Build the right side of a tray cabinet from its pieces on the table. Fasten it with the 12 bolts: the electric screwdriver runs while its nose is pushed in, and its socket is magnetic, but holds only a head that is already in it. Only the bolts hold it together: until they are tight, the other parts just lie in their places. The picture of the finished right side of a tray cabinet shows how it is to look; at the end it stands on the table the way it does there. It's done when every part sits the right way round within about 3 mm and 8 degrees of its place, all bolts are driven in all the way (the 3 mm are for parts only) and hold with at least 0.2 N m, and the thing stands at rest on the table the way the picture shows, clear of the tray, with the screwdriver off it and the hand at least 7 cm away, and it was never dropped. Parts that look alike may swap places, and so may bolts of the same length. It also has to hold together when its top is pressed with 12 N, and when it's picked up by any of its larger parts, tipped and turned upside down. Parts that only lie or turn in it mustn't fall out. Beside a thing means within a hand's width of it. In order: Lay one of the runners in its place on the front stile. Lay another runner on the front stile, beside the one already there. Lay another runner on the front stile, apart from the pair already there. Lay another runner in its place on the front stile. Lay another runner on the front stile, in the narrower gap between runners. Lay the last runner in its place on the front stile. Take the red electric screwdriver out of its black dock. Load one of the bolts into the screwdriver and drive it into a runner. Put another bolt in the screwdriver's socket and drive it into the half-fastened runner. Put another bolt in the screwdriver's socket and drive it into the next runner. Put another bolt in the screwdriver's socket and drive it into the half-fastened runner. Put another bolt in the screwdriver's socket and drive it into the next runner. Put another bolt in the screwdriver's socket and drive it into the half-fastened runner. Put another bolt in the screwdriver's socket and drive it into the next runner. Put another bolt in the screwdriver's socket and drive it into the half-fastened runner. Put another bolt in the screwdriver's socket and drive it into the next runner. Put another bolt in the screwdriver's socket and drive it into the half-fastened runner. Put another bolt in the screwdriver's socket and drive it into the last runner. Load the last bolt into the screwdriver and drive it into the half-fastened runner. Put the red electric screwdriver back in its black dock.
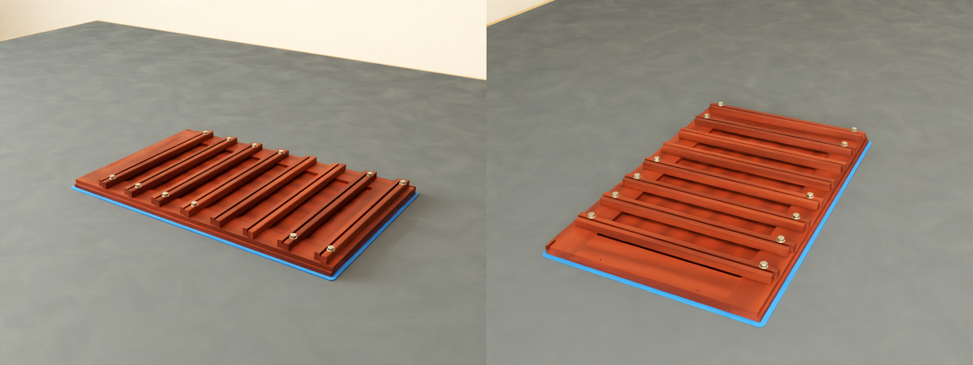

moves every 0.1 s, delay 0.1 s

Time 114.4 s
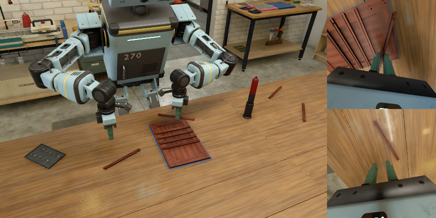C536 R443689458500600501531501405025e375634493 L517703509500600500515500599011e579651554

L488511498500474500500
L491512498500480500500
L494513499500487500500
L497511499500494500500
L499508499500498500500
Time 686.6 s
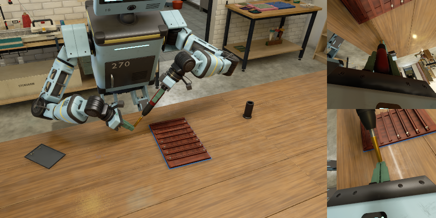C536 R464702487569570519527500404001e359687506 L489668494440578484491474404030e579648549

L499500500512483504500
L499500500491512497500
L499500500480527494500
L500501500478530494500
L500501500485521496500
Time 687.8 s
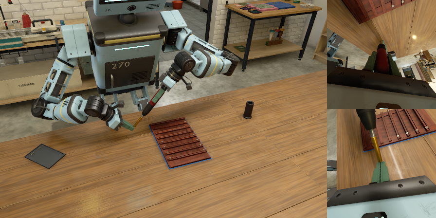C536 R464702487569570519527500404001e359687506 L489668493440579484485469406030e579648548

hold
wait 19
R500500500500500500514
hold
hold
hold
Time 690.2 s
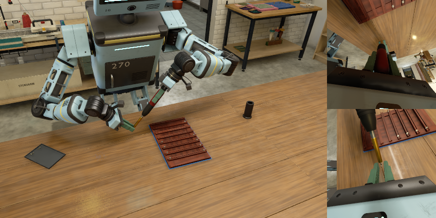C536 R464702487569570519527500404015e359687506 L489668493441579484484470406030e579648548

hold
R498499500 L502499501
R496498499 L504498501
R493496498 L506498502
R490494497499499501495 L507498502500500500500
R482494495497498502500 L507498503501500497500
R472495493495497504500 L506497504502499495500
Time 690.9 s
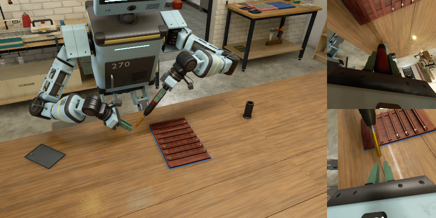C536 R461700486568571519528499404010e356686506 L491668494441579484485470406030e581648550

R462498491493494506500 L503496505503499492500
R455502490492492507500 L500496505504499489500
R450504489491491508500 L497496505505498487500
R448505489490490509500 L496495505505497486500
R447505489490490510500 L496494505505498485500
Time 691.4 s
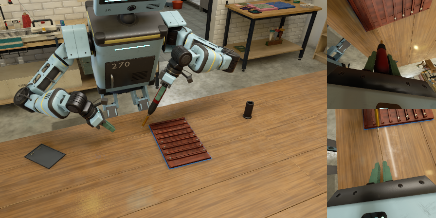C536 R439700481557580516539490409009e340673507 L493666497457589489482479404030e578641543

R447505489491490510500 L496494505505498485500
R447505488491489510500 L495494505505497486500
R446505488492488510500 L495494505505497486500
R446505488492489511500 L496497505505498487500e481481481
R446505489492489511500 L497501504504499489500e484480486
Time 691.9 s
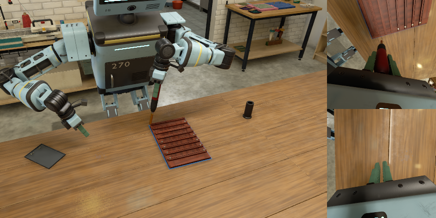C536 R409703476538592511560485421009e324650512 L490664500485599496483494402030e567630530

R447504489493488511500 L498504503502499492500e489483491
R447504488494488511500 L499506502501499495500e493488495
R447504488495488511500 L500507501501499497500
R446504488495488511500 L500505500
R451506490495489510500 L500503500
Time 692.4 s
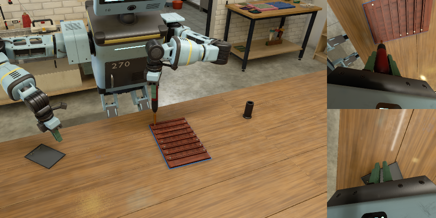C536 R380706470516599505579490439009e320613512 L489666501499600500485500401030e562623526

R457508491496490509500
R468510493498493507500
R479512496498496505500
R489511498499498503500
R496508499500499501500
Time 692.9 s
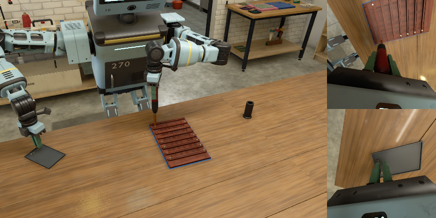C536 R359710466501600500588499453009e322605512 L489667501499600500485500401030e562624526

R499504500
hold
R500500500
hold
hold
hold
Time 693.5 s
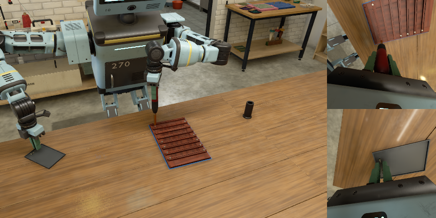C536 R358713465500600500588500453009e321607512 L489667501499600500485500401030e562624526

hold
hold
hold
hold
hold
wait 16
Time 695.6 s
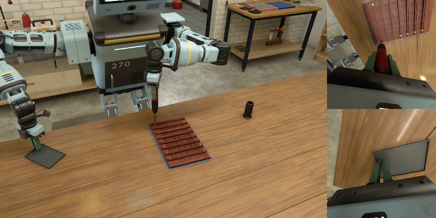C536 R358713465500600500588500453009e321607512 L489667501499600500485500401030e562624526

hold
hold
hold
hold
hold
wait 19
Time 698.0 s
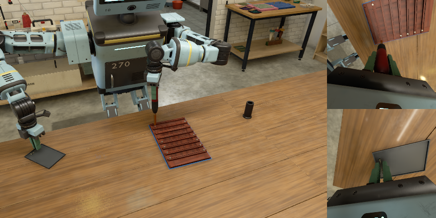C536 R358713465500600500588500453009e321607512 L489667501499600500485500401030e562624526

hold
hold
hold
hold
hold
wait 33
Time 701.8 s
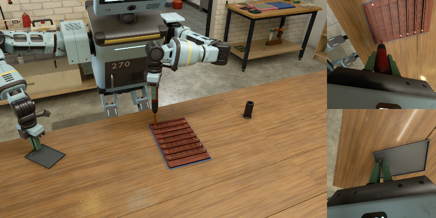C536 R358713465500600500588500453009e321607512 L489667501499600500485500401030e562624526

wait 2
L499501500
L499502500
L500502501
L500501501
L500501500
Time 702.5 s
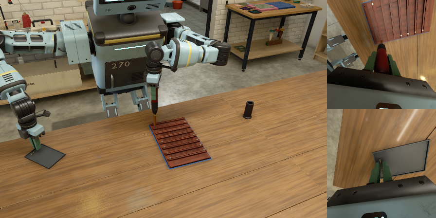C536 R358713465500600500588500453009e321607512 L489668501499600500485500401030e562624525

hold
L500500500
L500500500
L500501500
L500501500
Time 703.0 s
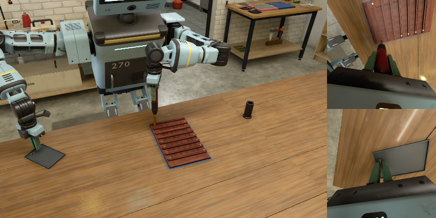C536 R358713465500600500588500453009e321607512 L489669501499600500485500401030e562625525

L500501500
L500501500
L500502500
L500502500
L500502500
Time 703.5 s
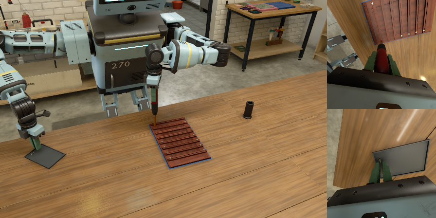C536 R358713465500600500588500453009e321607512 L489670501499600500485500401030e562625525

L500502500
L500502500
L500499500
hold
hold
hold
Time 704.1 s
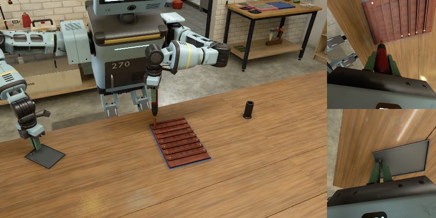C536 R358713465500600500588500453009e321608512 L489671501499600501485500401030e562626526

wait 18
L500501500
L500503500
L500505500
hold
hold
hold
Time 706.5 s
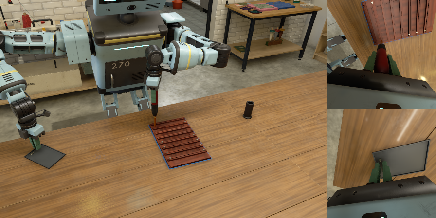C536 R358713465500600500588500453009e321607512 L489672501499600501485500401030e562626526

hold
hold
hold
L500503500e499508500
L500504500
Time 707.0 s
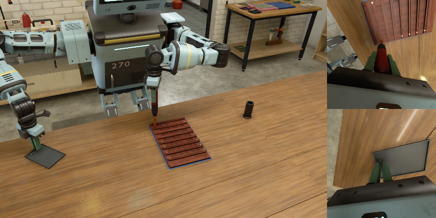C536 R358713465500600500588500453009e321608512 L489672501499600501485500401030e562626526

hold
hold
hold
L500504500
hold
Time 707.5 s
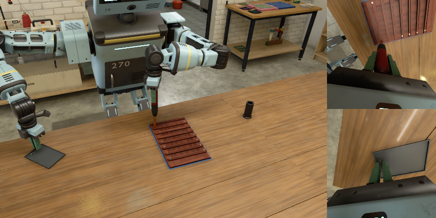C536 R358713465500600500588500453009e321608512 L489672501499600501485500401030e562628525

hold
hold
L500504500
hold
hold
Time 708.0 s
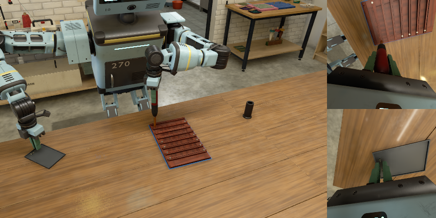C536 R358713465500600500588500453009e321608512 L489672501499600500485500401030e562628526

L500504500
hold
hold
L500504500
hold
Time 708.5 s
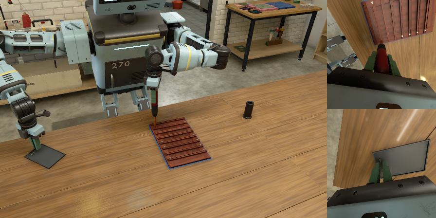C536 R358713465500600500588500453009e321608512 L489672501499600500485500401030e562628526

R500501499
R500502499
R500504499 L500504500
R500504500
R501503500
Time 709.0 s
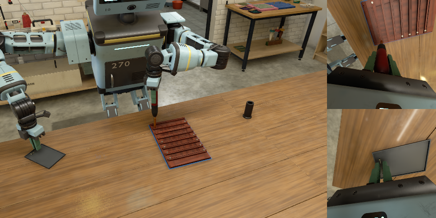C536 R358714465500600500588500453009e321609512 L489673501499600500485500401030e562629526

R501502500 L500504500
R500502500
R499502500
R500502499
R500502499 L500504500
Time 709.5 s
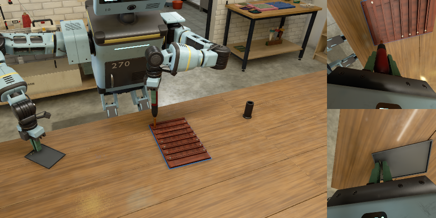C536 R358715465500600500588500453009e321610511 L489673501499600501485500401030e562629526

R500502500
R500502500
R500502500
R500503500 L500504500
R501503500
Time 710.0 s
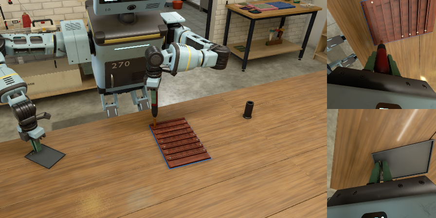C536 R358716465500600500588500453009e321611511 L489673501499600501485500401030e562629526

R500500500
hold
hold
hold
hold
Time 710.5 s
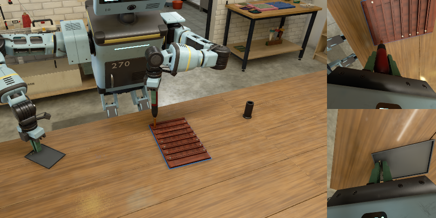C536 R358716465500600500588500453009e321611511 L489673501499600501485500401030e562629526

hold
L500504500
hold
hold
hold
R501500500500500500491
R501501500 L500504500
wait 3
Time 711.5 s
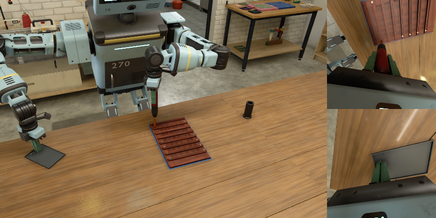C536 R358716465500600500588500453002e321612511 L489673501499600500485500401030e562629526

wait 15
R500498500
R500494500
R502488499
R504485499
R512485501501501499500
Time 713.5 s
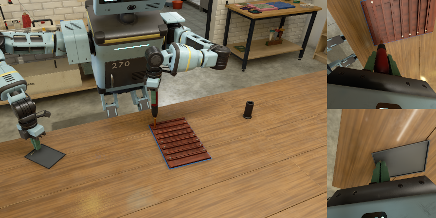C536 R359712465500600500588500453002e321609512 L489673501499600500485500401030e562629526

R521487502502501498500
R533492503503501498500
R541496504503501498500
R536498504502502498500
R529499503502502498500e498578509
